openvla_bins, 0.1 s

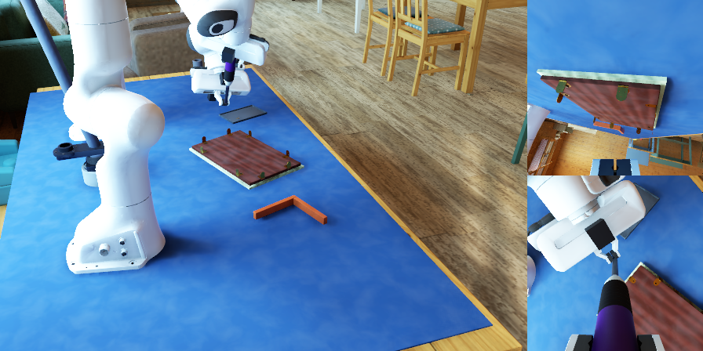R -97 -342 1603, -14 51 85, 95 32 -4, 31. L -131 -244 1781, 17 94 -28, 89 -2 45, 2. Camera 758, -2 -87 -49

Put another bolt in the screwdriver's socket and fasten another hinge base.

128 128 128 128 130 128 1 129 128 127 132 139 121 0
